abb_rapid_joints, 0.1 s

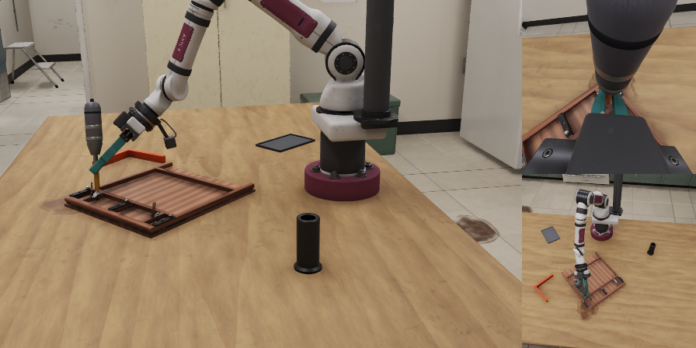R joints 13 46 110 126 35 -149, 545 -32 835, 73 20 -66, 6 -97 -23, 10. Camera 360 1285 1254, -13 -94 -33, -99 14 -2
MoveAbsJ [12.5,45.8,110.1,125.5,34.7,-148.5], vmax, fine, tool0;
g_MoveTo 10.3;

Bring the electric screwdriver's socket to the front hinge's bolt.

MoveAbsJ [13.4,46.4,109.1,120.4,35.7,-146.6], vmax, fine, tool0;
g_MoveTo 0.0;
